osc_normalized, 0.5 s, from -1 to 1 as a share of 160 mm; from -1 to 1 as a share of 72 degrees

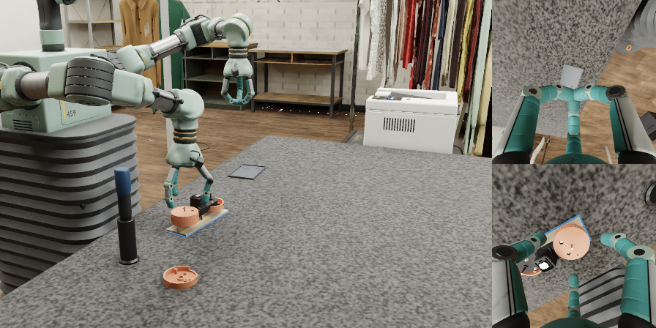R 469 -55 91, -2 -8 -100, -91 -41 5, 93, tips 0 -55 146, 47 27 147, -48 27 146. L 452 338 271, 0 0 -100, -67 -74 0, 0, tips 0 5 131, 5 -3 131, -5 -3 131. Base. Camera 1097 -1095 555, -38 88 -30, 92 40 0

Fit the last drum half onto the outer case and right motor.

[-0.002, 0.000, 0.001, 0.021, -0.004, -0.008, -0.30, 0.000, 0.000, 0.000, 0.000, 0.000, 0.000, 0.006, -0.001, 0.000, 0.001, 0.002, -0.001, 0.000, 0.000, 0.000, 1.00, 0.000, 0.000, 0.000, 0.000, 0.000, 0.000, 0.000, 0.000, 0.000, 0.000, 0.000, 0.000]
